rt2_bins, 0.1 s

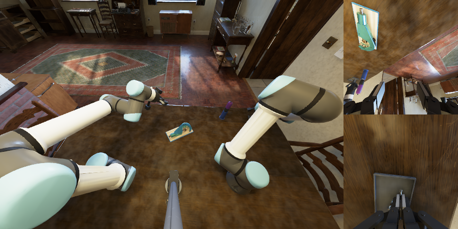R 577 -708 30, -2 -17 -99, 99 -11 0, 2. L 471 104 299, 53 -36 -77, 65 75 9, 65. Camera -85 5 857, 61 4 -79, 6 -100 0

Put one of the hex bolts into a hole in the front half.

0 128 128 132 128 128 128 255 128 125 127 127 127 128 181
